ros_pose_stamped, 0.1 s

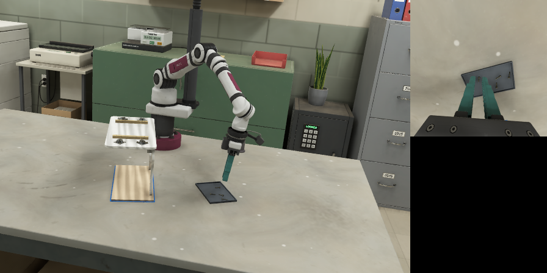R 354 330 51, 3 -14 -99, 99 16 1, 16. Camera 1778 473 669, -94 -15 -32, -19 98 9
pose: {position: {x: 0.3544, y: 0.3298, z: 0.0510}, orientation: {x: 0.648, y: 0.758, z: -0.045, w: 0.057}}
gripper: {position: 0.0156}

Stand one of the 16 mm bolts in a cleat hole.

pose: {position: {x: 0.3595, y: 0.3177, z: 0.0404}, orientation: {x: 0.657, y: 0.750, z: -0.046, w: 0.057}}
